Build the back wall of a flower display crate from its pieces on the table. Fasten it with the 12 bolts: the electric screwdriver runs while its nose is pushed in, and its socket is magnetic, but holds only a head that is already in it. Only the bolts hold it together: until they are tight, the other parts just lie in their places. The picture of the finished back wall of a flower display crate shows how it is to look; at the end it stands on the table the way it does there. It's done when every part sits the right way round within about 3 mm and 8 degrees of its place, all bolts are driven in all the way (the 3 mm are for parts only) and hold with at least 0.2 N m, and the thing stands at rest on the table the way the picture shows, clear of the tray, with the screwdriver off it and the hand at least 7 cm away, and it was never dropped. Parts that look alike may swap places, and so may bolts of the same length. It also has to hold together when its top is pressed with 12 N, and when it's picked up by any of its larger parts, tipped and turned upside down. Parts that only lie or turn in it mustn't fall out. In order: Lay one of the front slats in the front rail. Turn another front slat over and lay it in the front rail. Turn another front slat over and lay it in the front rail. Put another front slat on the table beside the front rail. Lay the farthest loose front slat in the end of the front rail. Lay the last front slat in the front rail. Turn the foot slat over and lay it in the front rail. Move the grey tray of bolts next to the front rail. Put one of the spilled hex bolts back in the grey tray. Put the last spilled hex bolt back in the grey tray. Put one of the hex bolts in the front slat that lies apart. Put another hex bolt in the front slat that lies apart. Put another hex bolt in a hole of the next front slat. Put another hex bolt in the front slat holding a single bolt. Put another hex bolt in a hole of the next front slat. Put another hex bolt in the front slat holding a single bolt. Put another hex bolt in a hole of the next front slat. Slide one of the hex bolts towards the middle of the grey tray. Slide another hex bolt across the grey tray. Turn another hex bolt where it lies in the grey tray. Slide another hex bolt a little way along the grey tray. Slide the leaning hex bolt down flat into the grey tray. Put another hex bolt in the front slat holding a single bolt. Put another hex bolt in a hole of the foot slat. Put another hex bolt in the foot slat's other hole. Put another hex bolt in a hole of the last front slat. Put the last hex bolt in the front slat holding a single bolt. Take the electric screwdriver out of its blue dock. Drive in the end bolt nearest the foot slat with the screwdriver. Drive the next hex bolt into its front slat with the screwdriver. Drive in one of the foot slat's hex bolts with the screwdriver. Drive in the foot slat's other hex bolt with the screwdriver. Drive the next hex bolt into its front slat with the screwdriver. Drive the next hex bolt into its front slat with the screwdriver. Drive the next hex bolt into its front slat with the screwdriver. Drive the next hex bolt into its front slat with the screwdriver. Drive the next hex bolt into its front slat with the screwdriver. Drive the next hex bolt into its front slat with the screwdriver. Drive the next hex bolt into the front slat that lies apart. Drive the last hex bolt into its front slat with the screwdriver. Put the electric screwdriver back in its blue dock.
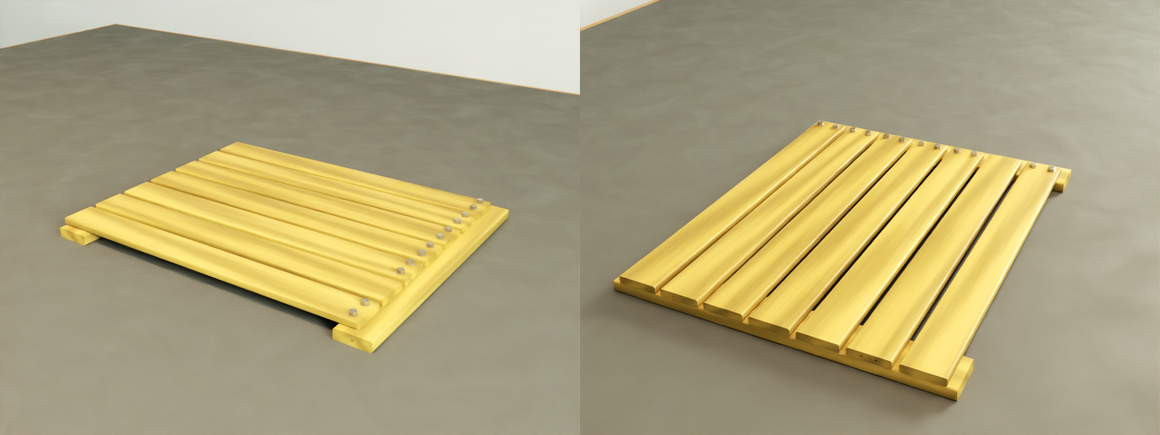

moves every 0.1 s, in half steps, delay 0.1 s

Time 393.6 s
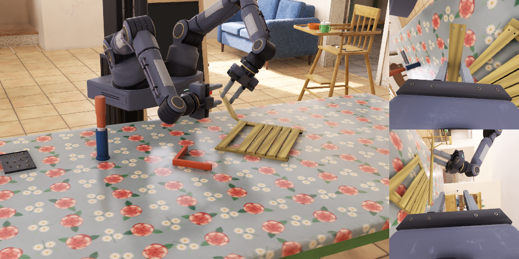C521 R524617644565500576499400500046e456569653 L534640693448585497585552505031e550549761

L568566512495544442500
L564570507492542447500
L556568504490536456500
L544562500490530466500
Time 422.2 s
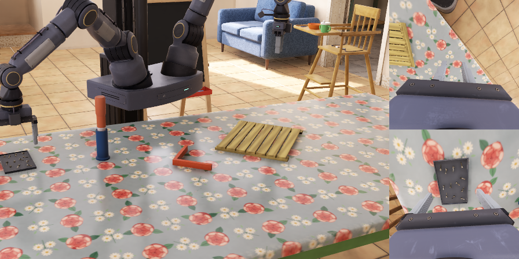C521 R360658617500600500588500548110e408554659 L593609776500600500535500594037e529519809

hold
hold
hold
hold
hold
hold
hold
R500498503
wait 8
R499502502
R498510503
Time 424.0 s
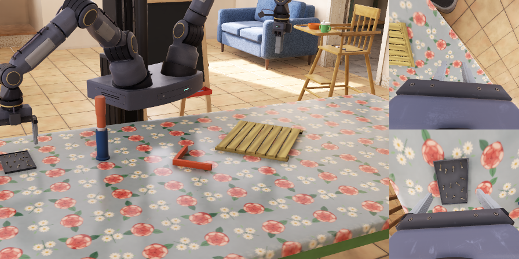C521 R360658617500600500588500548110e408554659 L593609776500600500535500594037e529519809

R498524503
R496534502
R496540502500502500500
R496540505
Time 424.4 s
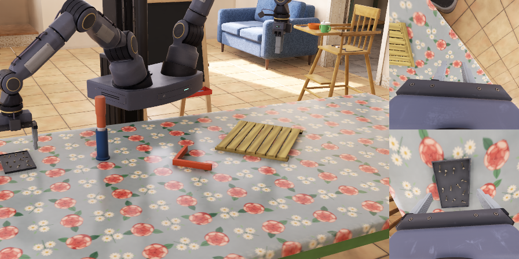C521 R359663617500600500588500548110e407557657 L593609776500600500535500594037e529519809

R496534505
R496524505
R498514503
R499506502
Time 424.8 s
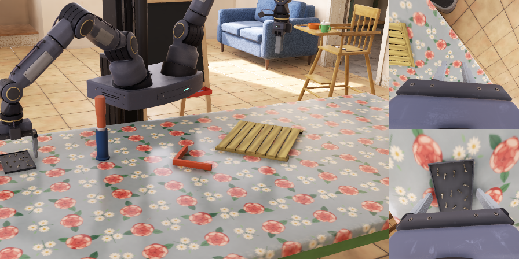C521 R358670617500600501588500547110e405561655 L593609776500600500535500594037e529519809

R500502500
hold
hold
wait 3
R499498502498500499477
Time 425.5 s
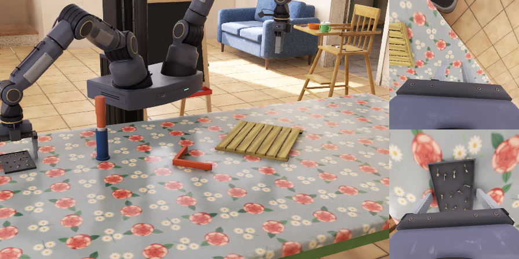C521 R358671617500600500588500547110e405562655 L593609776500600500535500594037e529519809

hold
R500498503500500500500
R500498503
hold
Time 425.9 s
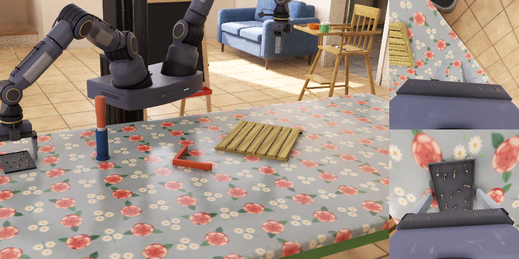C521 R358671617500600500588500547102e405562655 L593609776500600500535500594037e529519809

hold
hold
R498492503
R498486503
R498476503
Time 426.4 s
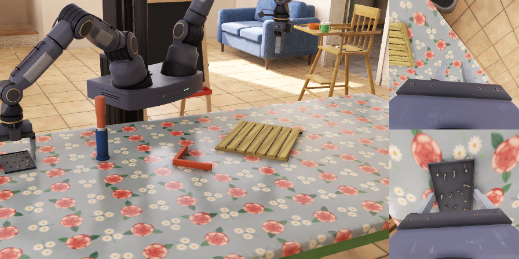C521 R358671617500600500588500547096e405562655 L593609776500600500535500594037e529519809

R499466502
R499454502
R499452502
R499456502
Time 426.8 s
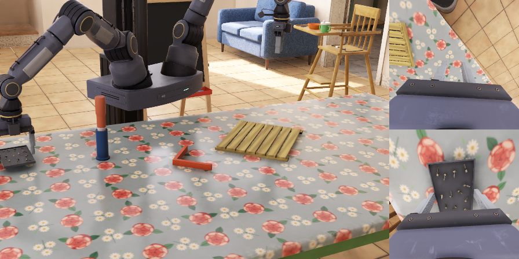C521 R358665617500600500588500547096e406559657 L593609776500600500535500594037e529519809

R500464500
R499472502
R499478502
hold
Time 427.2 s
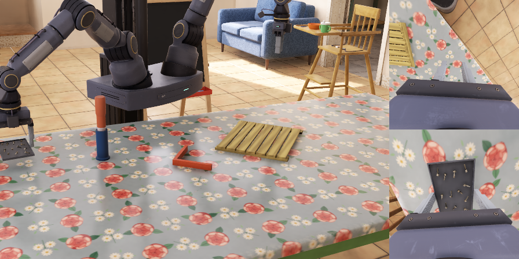C521 R358659617500600500588500547096e406555658 L593609776500600500535500594037e529519809

hold
hold
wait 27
R504490505
R508484509
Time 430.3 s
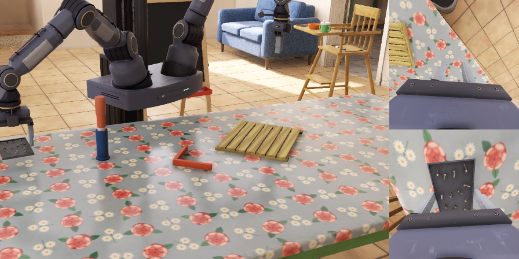C521 R358659617500600500588500547096e406555659 L593609776500600500535500594037e529519809

R521474515500498500500
R535462523500496500500
R551450532500494500500
R562442541500494500500
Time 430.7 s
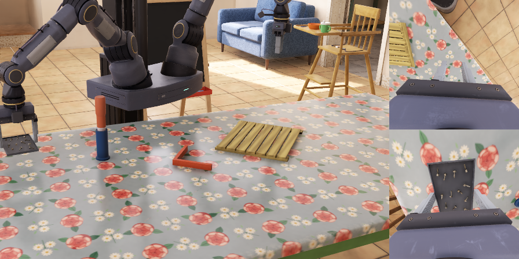C521 R362656620500600500588500548096e409549661 L593609776500600500535500594037e529519809

R573438546501492498500e541430552
R579436551501492498500
R582432550500492500500
R579428551500492500500
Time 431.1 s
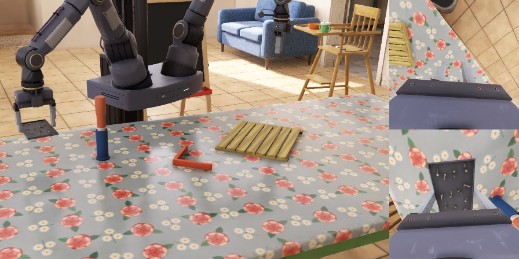C521 R376645628500600501585500553096e417535672 L593609776500600500535500594037e529519809

R575430550501492498500
R576432548500492497500
R579432548498492499500
R579430551500492500500
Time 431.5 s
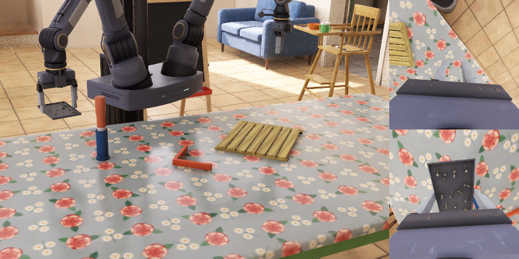C521 R393631638500600500582500557096e418521692 L593609776500600500535500594037e529519809

R578430550501492498500
R578426545501492498500
R578430542500492500500
R577438544500492500500
